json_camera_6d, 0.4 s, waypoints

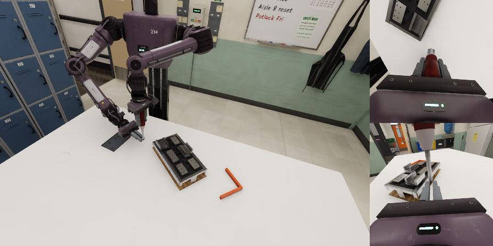R -240 86 920, 79 53 -30, -57 46 -68, 7. L -216 -10 836, -8 79 61, -53 48 -70, 33. Base. Camera 753, 9 -79 -61
{"right": {"position": [-0.240, 0.086, 0.920], "rotation": [0.218, -0.710, -0.669, -0.569, 0.465, -0.678], "gripper": 0.007}, "left": {"position": [-0.216, -0.010, 0.836], "rotation": [0.842, 0.381, -0.381, -0.533, 0.481, -0.696], "gripper": 0.033}, "base": [0.000, 0.000, 0.000]}

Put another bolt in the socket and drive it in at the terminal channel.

{"right": {"position": [-0.307, 0.074, 0.955], "rotation": [0.516, -0.471, -0.715, -0.557, 0.450, -0.698], "gripper": 0.010}, "left": {"position": [-0.179, -0.018, 0.830], "rotation": [0.746, 0.452, -0.489, -0.662, 0.416, -0.624], "gripper": 0.023}, "base": [0.000, 0.000, 0.000]}
